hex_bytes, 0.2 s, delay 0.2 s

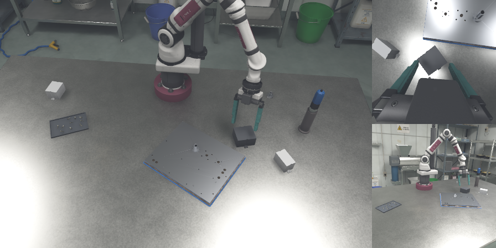R 224 886 768, -7 94 -34, -84 13 53, 80. Camera 965, 0 76 65, 100 0 0

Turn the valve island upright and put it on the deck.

8187C481472A71CAE8000
